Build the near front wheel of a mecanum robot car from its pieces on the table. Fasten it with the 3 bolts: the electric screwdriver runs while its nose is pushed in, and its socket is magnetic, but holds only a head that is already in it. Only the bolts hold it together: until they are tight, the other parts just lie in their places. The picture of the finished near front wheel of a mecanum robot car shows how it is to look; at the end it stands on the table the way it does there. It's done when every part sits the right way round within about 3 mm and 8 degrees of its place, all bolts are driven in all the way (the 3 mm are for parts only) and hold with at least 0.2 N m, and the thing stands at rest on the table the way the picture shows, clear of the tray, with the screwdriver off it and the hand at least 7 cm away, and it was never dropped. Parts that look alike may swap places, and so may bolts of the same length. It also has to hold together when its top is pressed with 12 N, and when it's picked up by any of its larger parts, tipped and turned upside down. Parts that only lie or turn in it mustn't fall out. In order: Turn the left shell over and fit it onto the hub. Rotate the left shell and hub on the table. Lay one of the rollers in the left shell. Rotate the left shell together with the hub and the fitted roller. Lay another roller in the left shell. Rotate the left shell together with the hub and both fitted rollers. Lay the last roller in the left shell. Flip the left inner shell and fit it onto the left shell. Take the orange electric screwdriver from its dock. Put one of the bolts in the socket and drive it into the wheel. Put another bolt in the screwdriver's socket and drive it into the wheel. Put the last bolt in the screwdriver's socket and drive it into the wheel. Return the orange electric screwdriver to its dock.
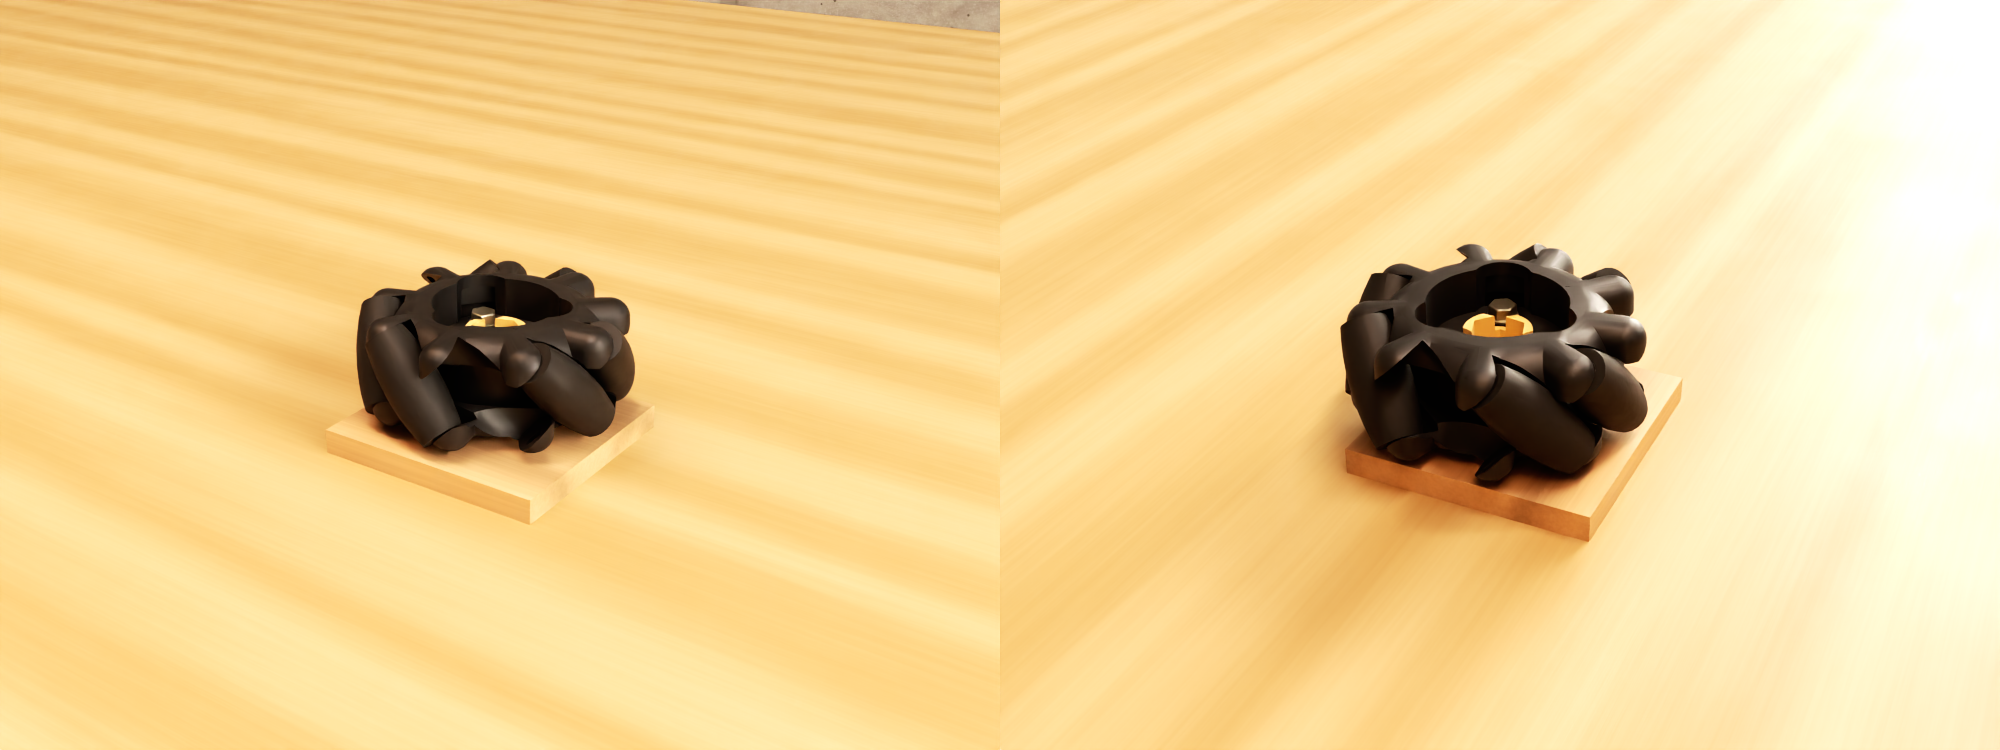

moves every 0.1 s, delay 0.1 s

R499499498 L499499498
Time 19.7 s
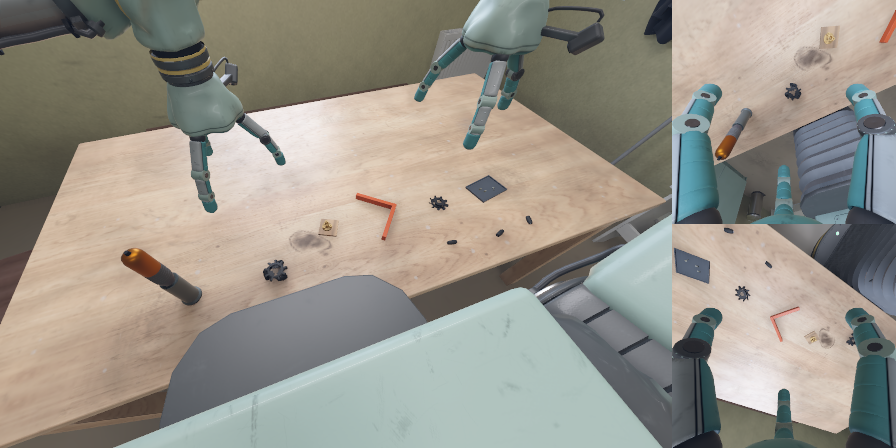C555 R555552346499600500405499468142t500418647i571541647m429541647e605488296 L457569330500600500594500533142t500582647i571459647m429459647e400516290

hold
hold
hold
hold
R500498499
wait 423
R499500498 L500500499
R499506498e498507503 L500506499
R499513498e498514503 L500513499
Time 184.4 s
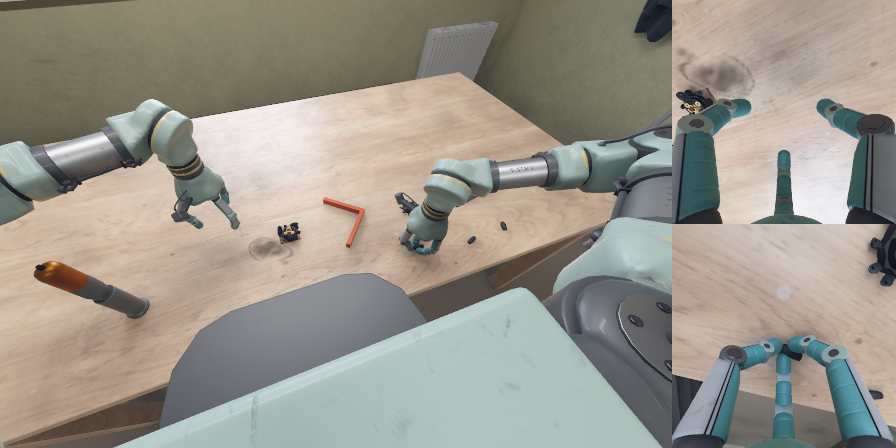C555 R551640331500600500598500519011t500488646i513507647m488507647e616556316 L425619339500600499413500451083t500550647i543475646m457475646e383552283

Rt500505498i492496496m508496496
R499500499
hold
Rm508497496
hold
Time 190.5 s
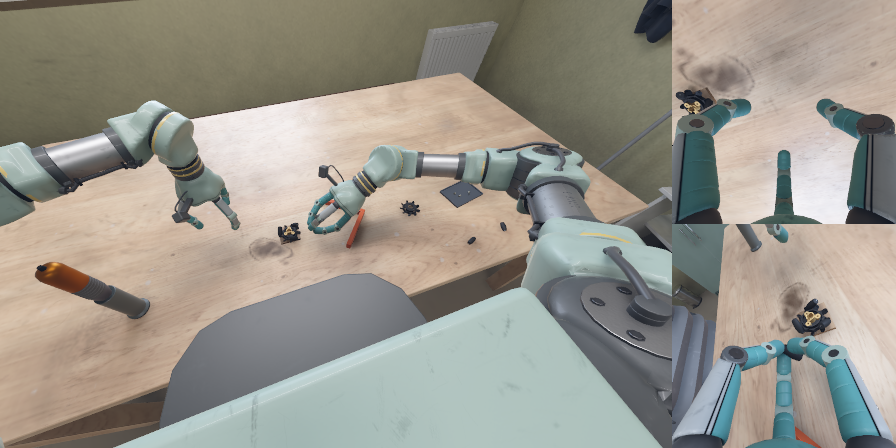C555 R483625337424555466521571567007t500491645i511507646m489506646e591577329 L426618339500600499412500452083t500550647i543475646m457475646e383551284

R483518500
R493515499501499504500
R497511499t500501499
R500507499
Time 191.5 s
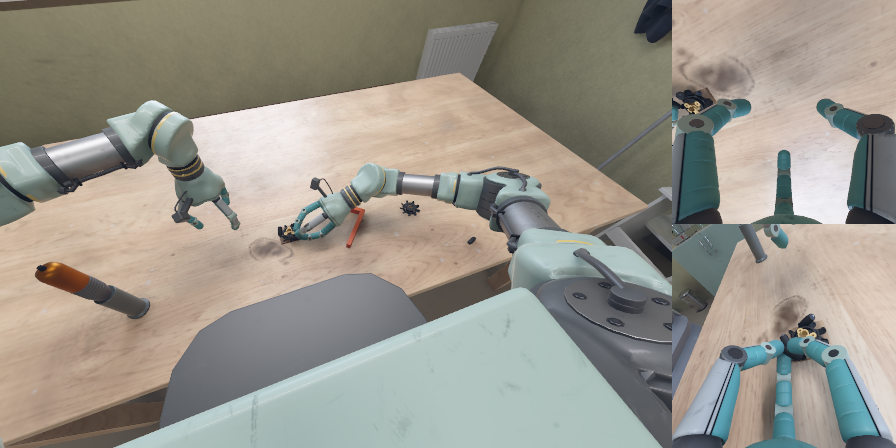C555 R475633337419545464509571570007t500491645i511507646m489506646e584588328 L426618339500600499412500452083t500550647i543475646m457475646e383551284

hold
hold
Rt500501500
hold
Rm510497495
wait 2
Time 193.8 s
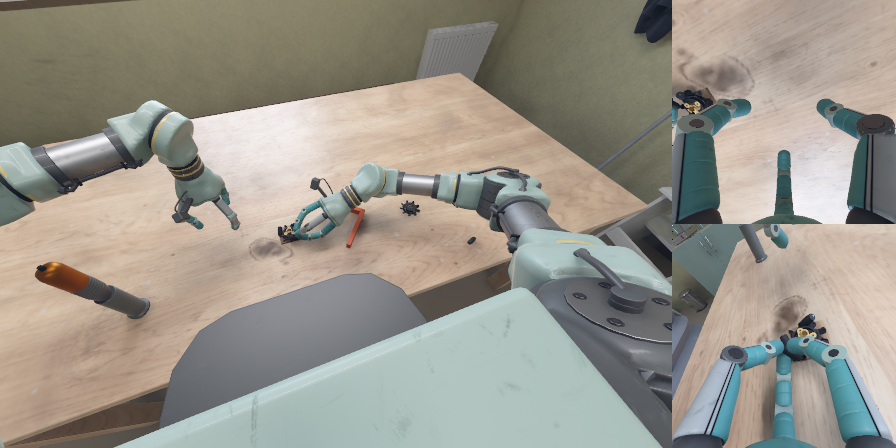C555 R475633337419545464509571570007t500491645i511506646m489506646e584588328 L426618339500600499412500452083t500550647i543475646m457475646e383551284

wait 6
R498500498502501498500
R497501497503503497500
R497502498503503497500
R499501499502502498500
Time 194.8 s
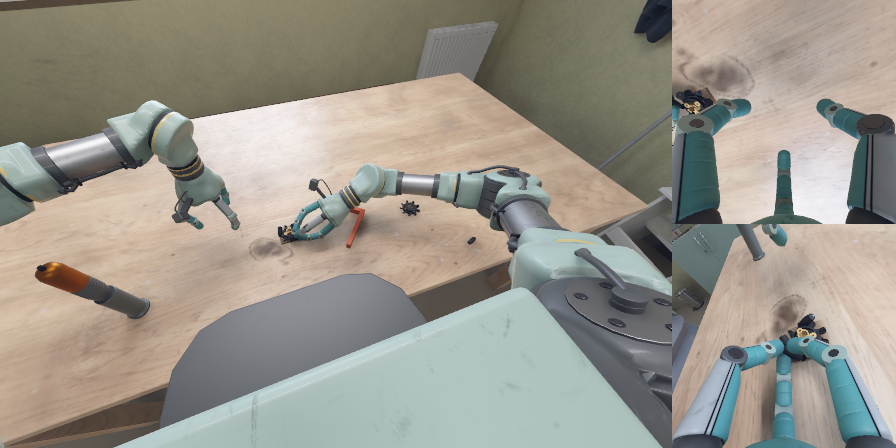C555 R474633337419548466511570571007t500491645i511506646m489506646e584587328 L426618339500600499412500452083t500550647i543475646m457475646e383551284

R500501500
hold
R500500500
hold
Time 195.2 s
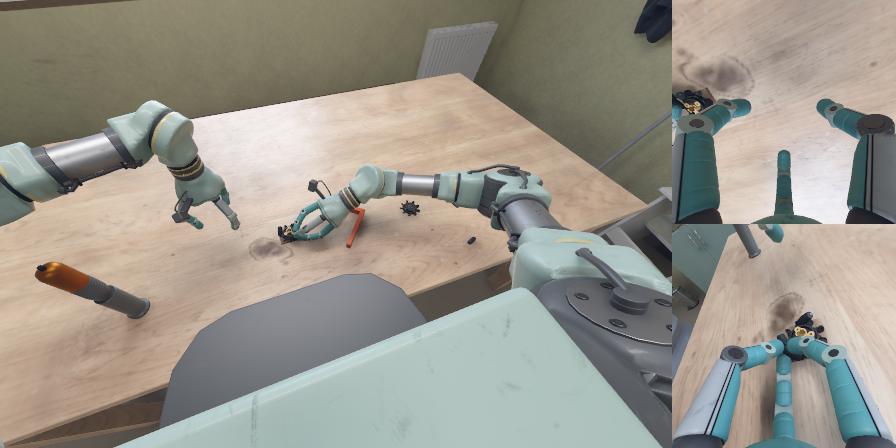C555 R474634337419549468513569572007t500491645i511506646m489506646e584587329 L426618340500600499412500452083t500550647i543475646m457475646e383551284

hold
R500499499
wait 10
Rt500502499
hold
Ri491499496
hold
hold
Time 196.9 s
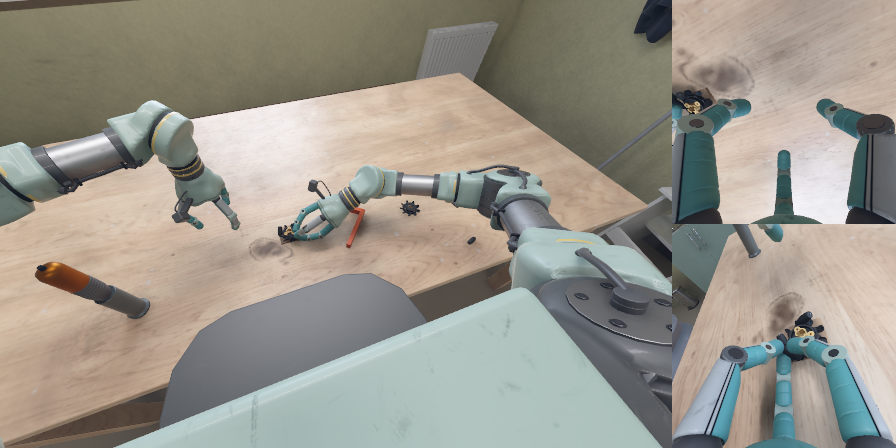C555 R474634338419549467513569572007t500491645i511506646m489506646e584587329 L426618340500600499412500452083t500550647i543475646m457475646e384551284

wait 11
R499498498
hold
R499497497
R500498498
hold
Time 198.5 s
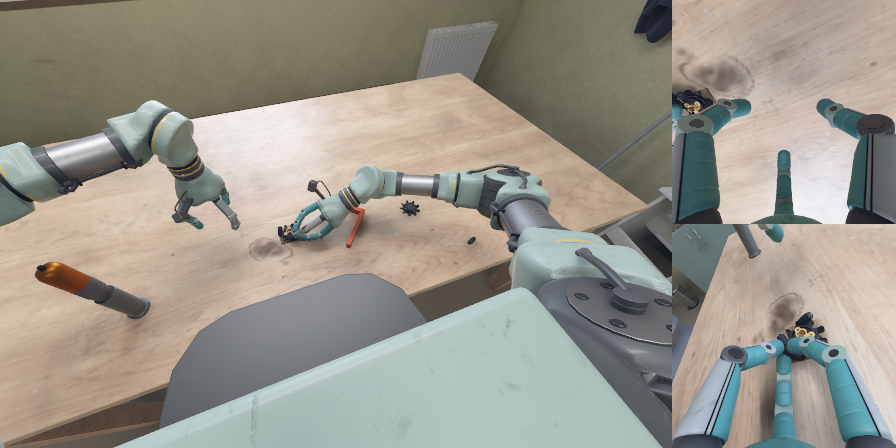C555 R474634337419549467513569572007t500491645i511506646m489506646e584587329 L426618340500600499412500452083t500550647i543475646m457475646e383551284

R501500500
hold
R500500500
hold
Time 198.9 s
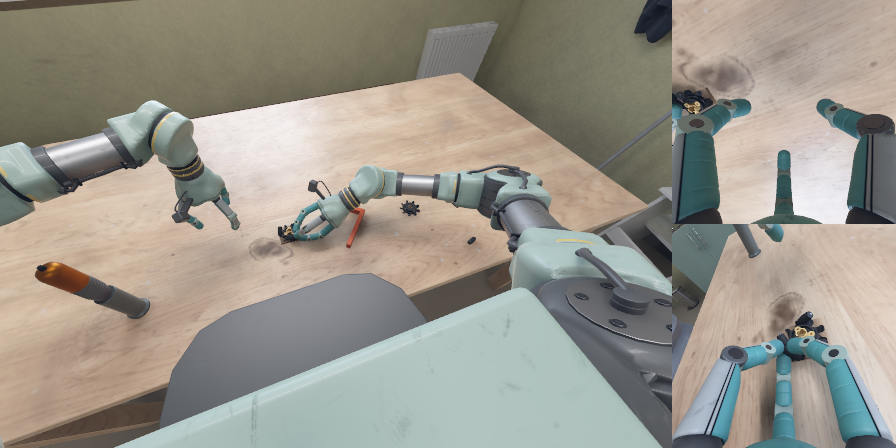C555 R474634337419549467513569572007t500491645i511506646m489506646e584587329 L426618339500600499412500452083t500550647i543475646m457475646e384551284

hold
hold
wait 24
R500498499i492498496
hold
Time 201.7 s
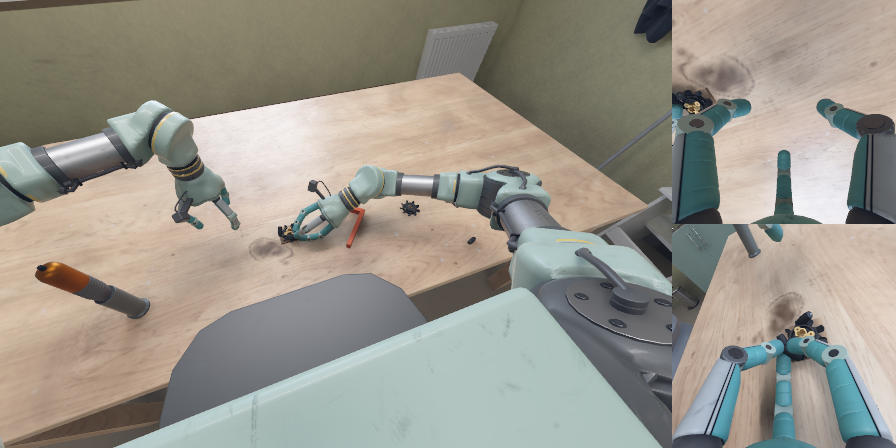C555 R474634337419549467513569572007t500491645i511506646m489506646e584587329 L426618340500600499412500452083t500550647i543475646m457475646e384551284

R499497498
hold
hold
R500499499
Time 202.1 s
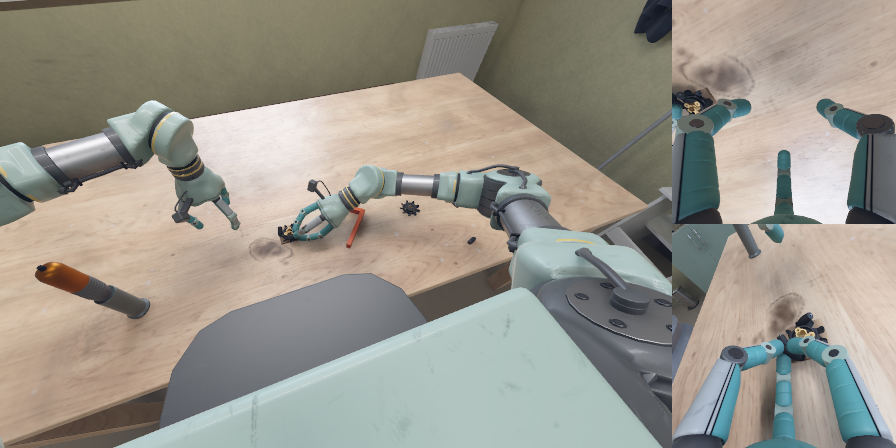C555 R474634337419549468513569572007t500491645i511506645m489506646e584587329 L426618339500600499412500452083t500550647i543475646m457475646e383551284

hold
R500500500m510498495
R500500500
hold
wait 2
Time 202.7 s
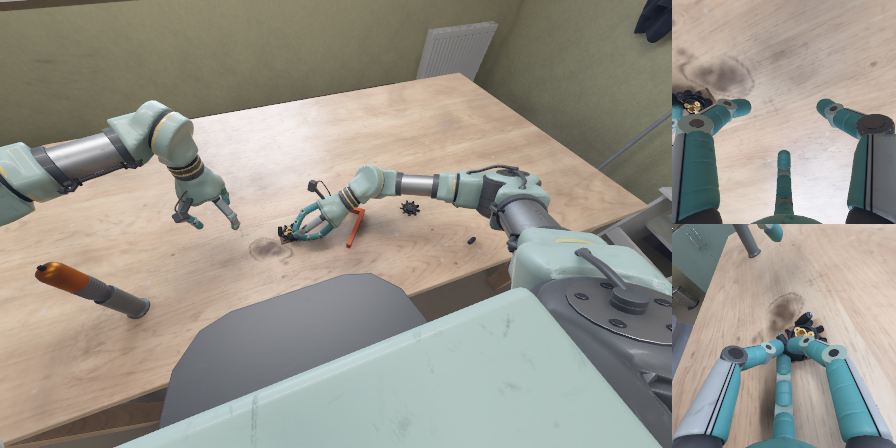C555 R474634338419549467513569572007t500491645i511506645m489506646e584587329 L426618339500600499412500452083t500550647i543475646m457475646e383551284

hold
hold
hold
hold
hold
hold
hold
Ri491499496
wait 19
R500498499m509498496
R500497498
hold
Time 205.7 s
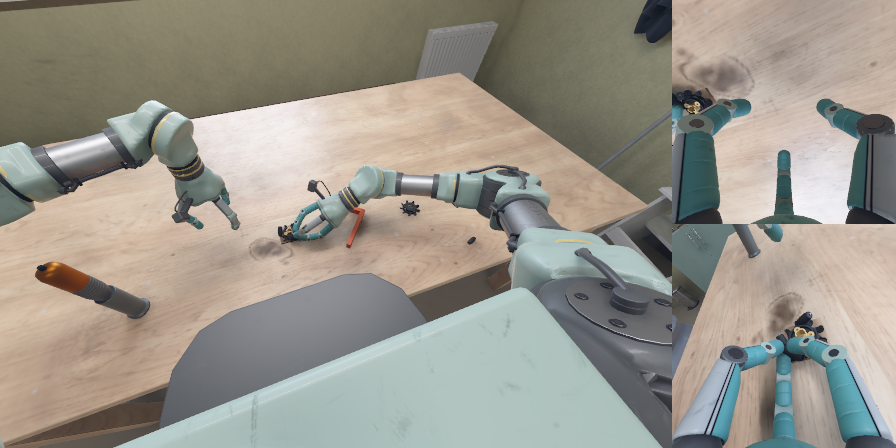C555 R474634338419549467513569572007t500491645i511506645m489506646e584587329 L426618340500600499412500452083t500550647i543475646m457475646e384551284

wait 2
R500499499
hold
R500500500
R500500500
hold
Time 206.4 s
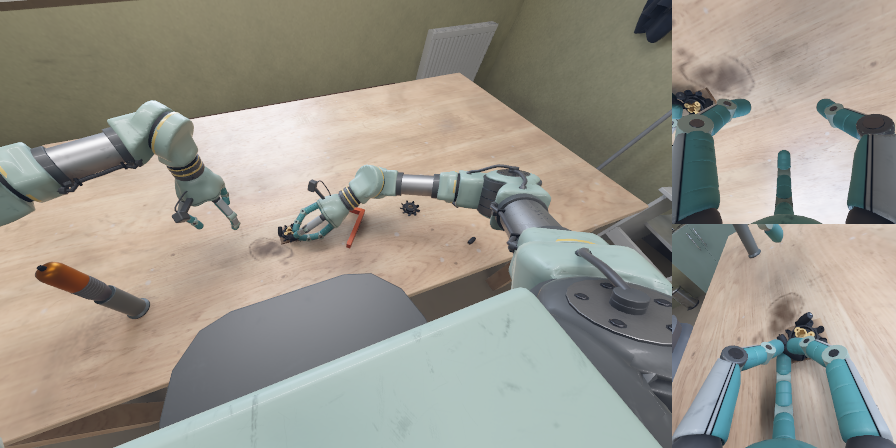C555 R474634338419549468513569572007t500491645i511506645m489506646e584587329 L426618339500600499412500452083t500550647i543475646m457475646e384551284

hold
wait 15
Rm510499496
hold
hold
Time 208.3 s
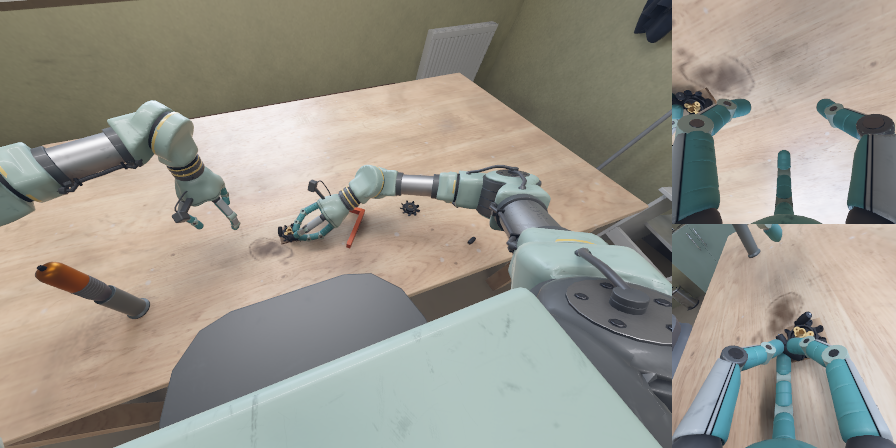C555 R474635338419549467513569572007t500491645i511506645m489506646e584587329 L426618340500600499412500452083t500550647i543475646m457475646e384551284

Rm510498495
hold
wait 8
Rt500501499i495499498m505499497
Rt500501500i499500500m501500500
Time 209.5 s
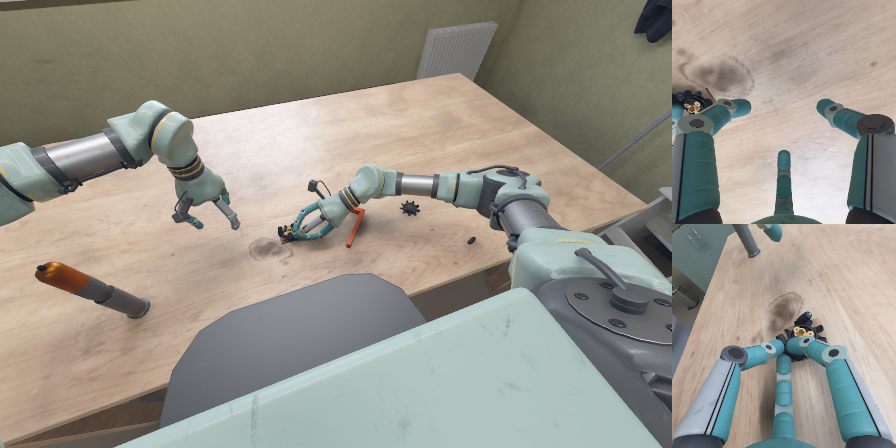C555 R474635338419549467513569572007t500491645i511506645m489506646e584587329 L426618340500600499412500452083t500550647i543475646m457475646e383551284

Rt500498500i501501500m499501500
Rt500497500i502501500m498501500
Rt500496500i503502500m497502500
hold
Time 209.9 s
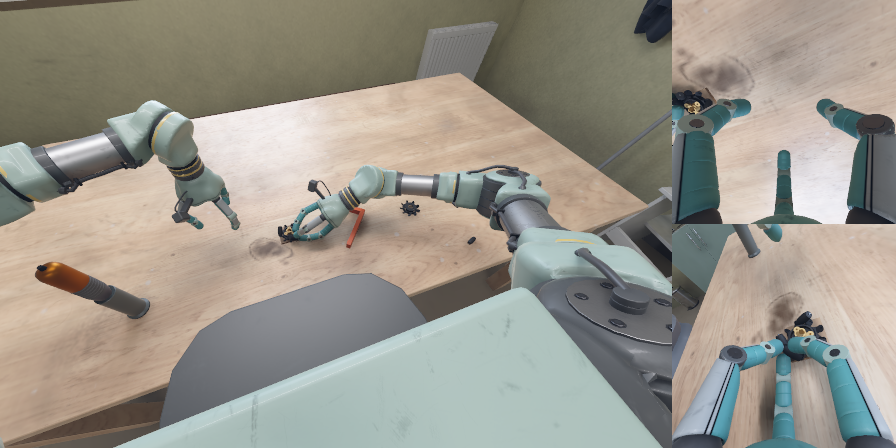C555 R474635338419549467513569572010t500490645i513507646m488506646e584587329 L426618340500600499412500452083t500550647i543475646m457475646e383551284

Rt500496500
Rt500496501
Rt500496501m499501500
hold
hold
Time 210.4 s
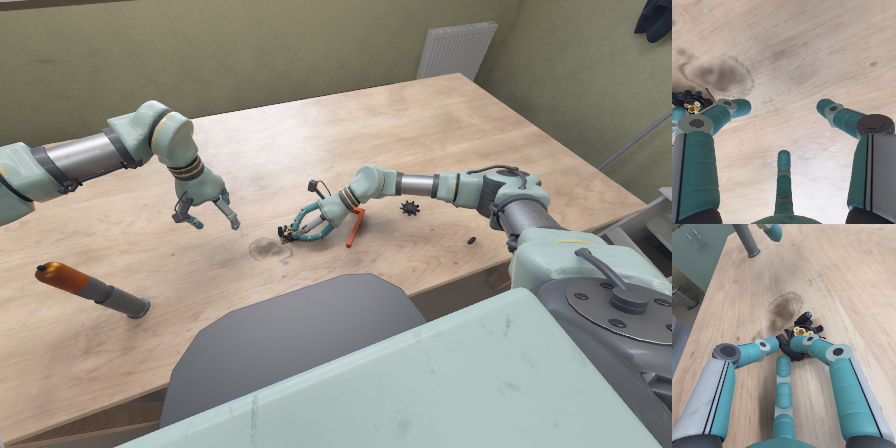C555 R474635338419549467513569572019t500483646i515509646m485508646e584587329 L426618339500600499412500452083t500550647i543475646m457475646e383551284

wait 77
R501498499 L500499500
R503496500 L501499502
R505494501 L501499503
R508490502 L502499504
R510487502 L501499504
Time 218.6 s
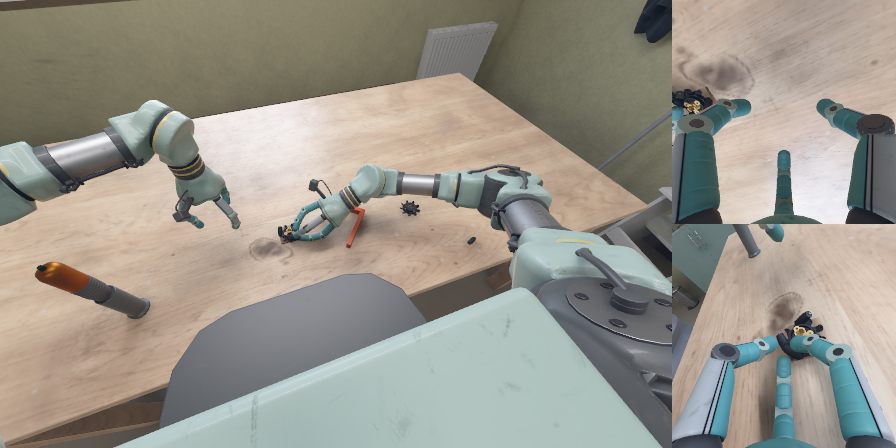C555 R475634338419549468513569572019t500483646i515509646m484509646e585587329 L426618340500600499412500452083t500550647i543475646m457475646e384551284

R511483503
R511480503
R513475503499501499500
R517472502496502497500t500491500i507504500m493504500e514479502
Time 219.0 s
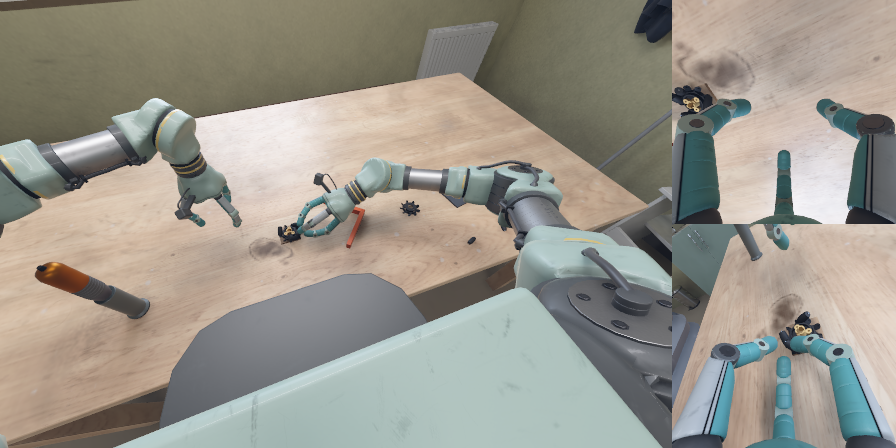C555 R479629339419549468513569572019t500483646i515509646m484509646e588584328 L427618341500600499412500452083t500550647i543475646m457475646e385551285

R525473501491505494500t500487500i511506500m490506500
R534477498485509490500
R544484496479513486500
R550488495475516484500
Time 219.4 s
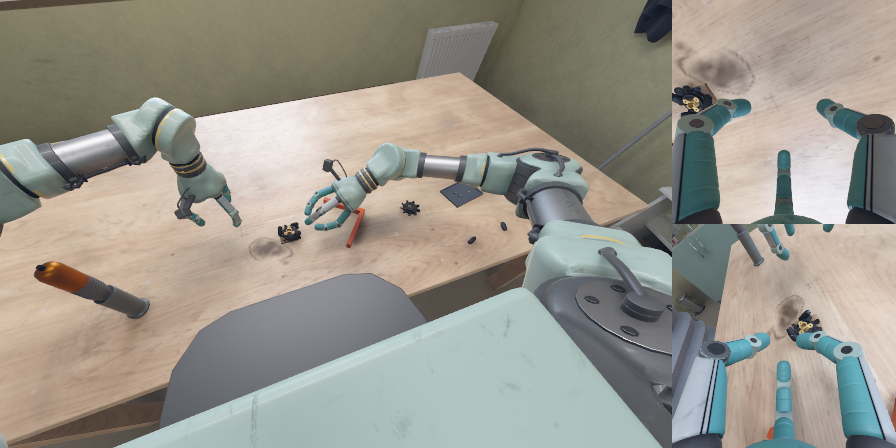C555 R485622340421551466520573565039t500472646i523513646m477513646e593577329 L425619341500600499413500451083t500550647i543475646m457475646e384552284

R553493495473517483500
R554495495472518482500
R554496496473518481500 L500499499
R554496496473519481500
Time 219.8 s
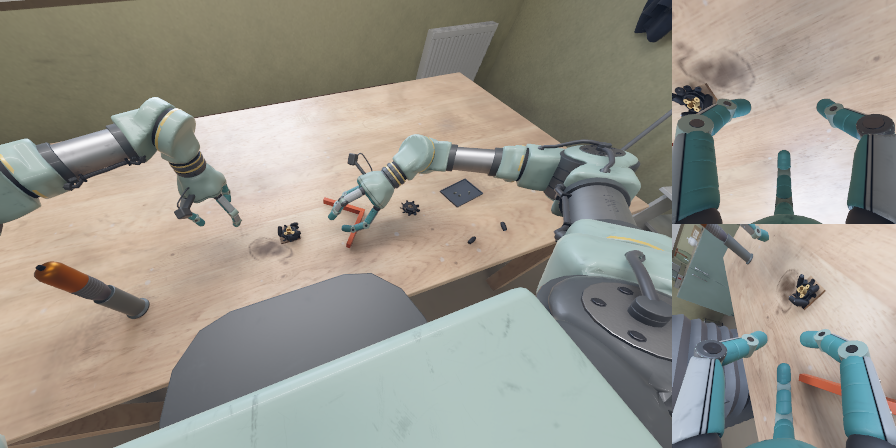C555 R502620339425556466545582535044t500470646i526515646m475514646e605570324 L425619341500600499413500451083t500550647i543475646m457475646e384552284

R554497495474519481500
R554498495475520481500
R554500494475520481500
R554501494475521480500
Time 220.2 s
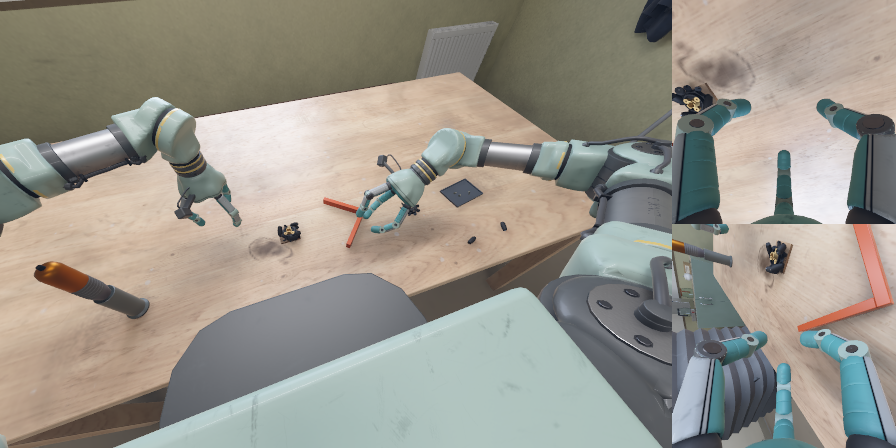C555 R520619338430562464566575499044t500470646i526515646m474515646e614563317 L425619341500600499413500451083t500550647i543475646m457475646e384552284

R553503494476521480500
R553504494477522480500
R553504494477522480500
R554505495478523480500
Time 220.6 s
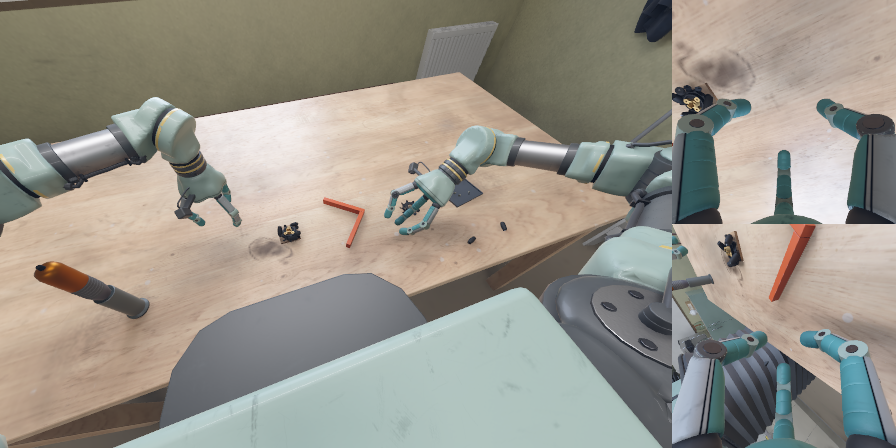C555 R538621337436567463576553462044t500470646i526515646m474515646e621559309 L425619341500600499413500451083t500550647i543475646m457475646e384552284

R554506496478523480500
R554508495479523480500
R554509495479524480500
R554510495480524480500
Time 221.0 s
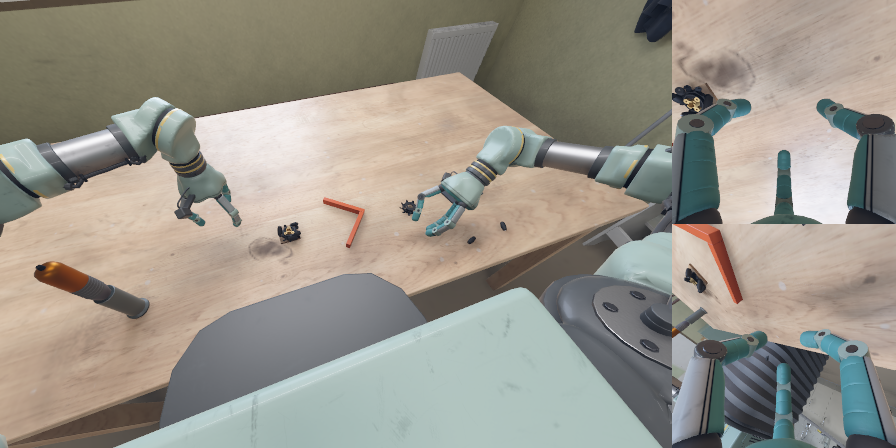C555 R557623336442572462571522433044t500470646i526515646m474515646e626556302 L425619341500600499413500451083t500550647i543475646m457475646e384553284

R554510495481525480500
R553511496482525480500
R550512496483524480500
R543514496485521483500
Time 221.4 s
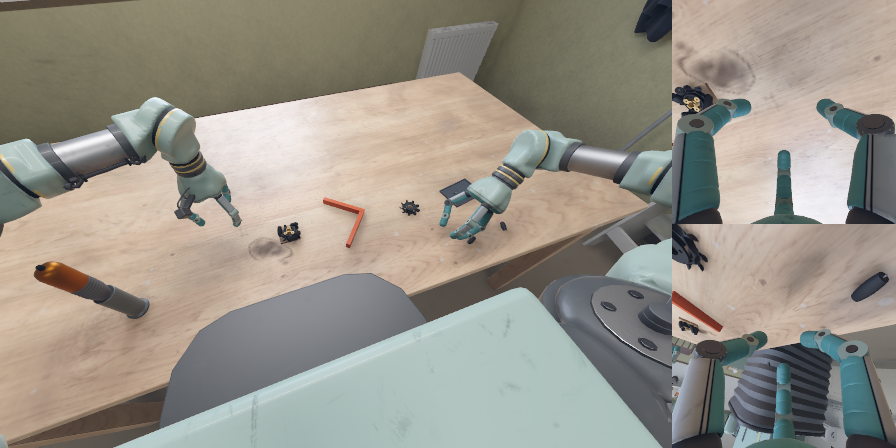C555 R575627335447576461549490414044t500470646i526515646m474515646e629555297 L425619341500600499413500451083t500550647i543475646m457475646e384553284

R533517496488515487500
R521518497493510491500
R510515498
R503511498499502498500
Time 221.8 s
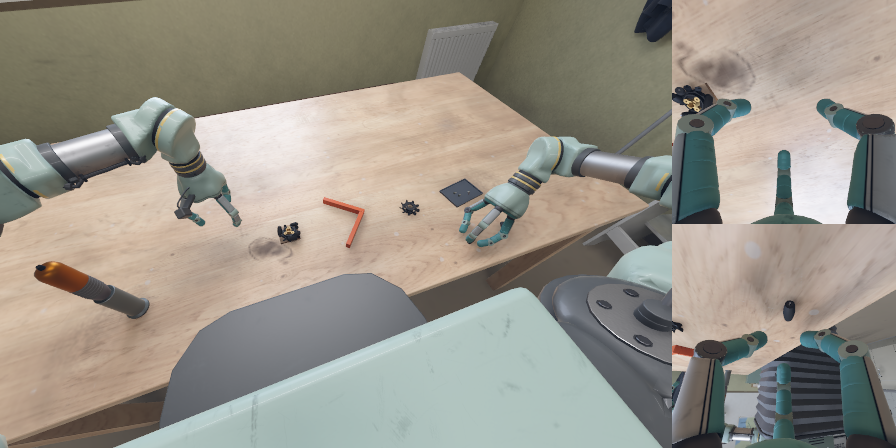C555 R588633335452578460528470409044t500470646i526515646m474515646e629555296 L425619341500600499413500451083t500550647i543475646m457475646e384553284

hold
hold
hold
hold
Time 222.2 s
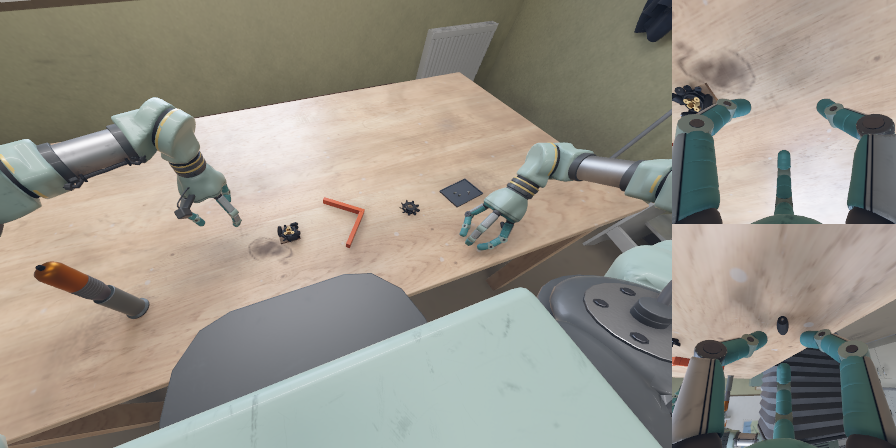C555 R589636335453579460526469409044t500470646i526515646m474515646e629556297 L425619341500600499413500451083t500550647i543475646m457475646e384553284

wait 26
L500499499500501500500
L502498499500505500500
L505498498500512500500
L510498498500521500500
L514498498500529500500
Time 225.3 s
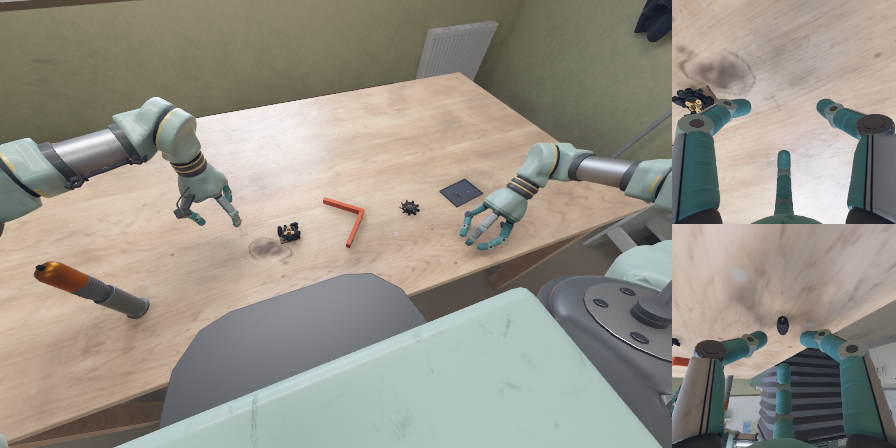C555 R589636335453579460526469409044t500470646i526515646m474515646e629556297 L425619341500600499411500455083t500550647i543475646m457475646e384552285

L517498498500535500500
L518498499500537500500
L518499498500539500500
L518499498500539500500
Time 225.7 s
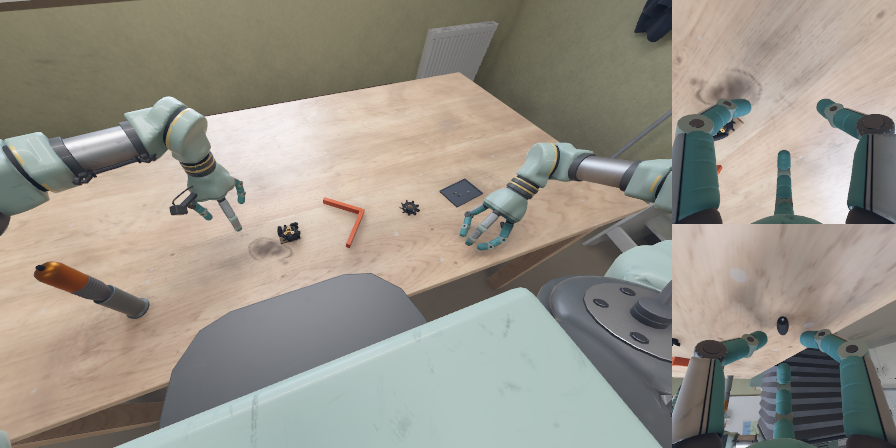C555 R589636335453579460526469409044t500470646i526515646m474515646e629556297 L431619341499600499400499490083t500550647i543475646m457475646e387550287

L518499498500539499500
L518499499500539499500
L518500499500539499500
L518500499501538500500
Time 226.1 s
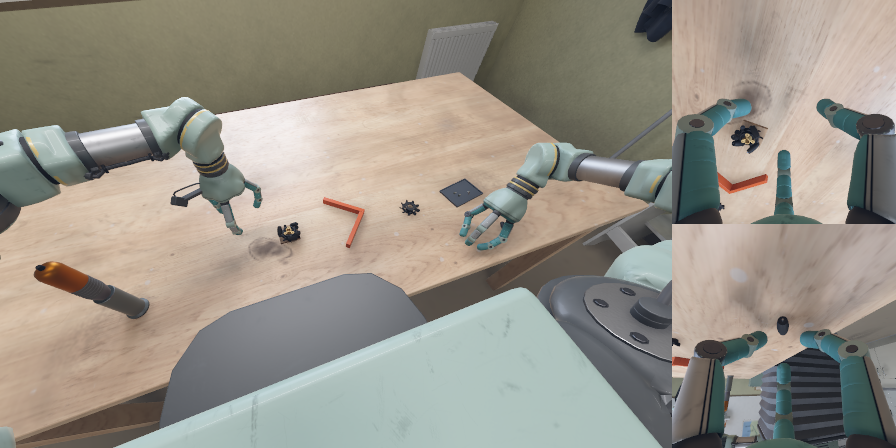C555 R588636335453579460526469409044t500470646i526515646m474515646e629556297 L437619341500600499406500535083t500550647i543475646m457475646e390548290

L518501498501538500500
L518501498501539500500
L518501498500539500500
L518502499500539500500
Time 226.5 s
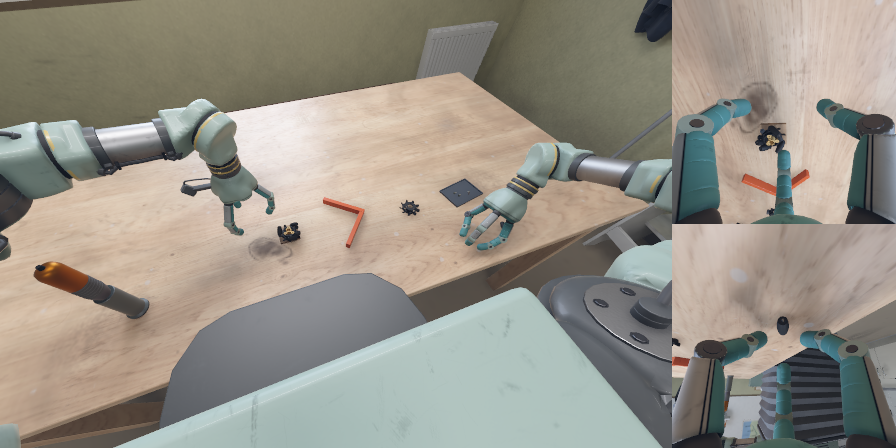C555 R588636335453579460526469409044t500470646i526515646m474515646e629556297 L443620341499600500430500572083t500550647i543475646m457475646e394547292

L518502499500539500500
L519503499500539500500
L518504498500539500500
L519504498500539500500
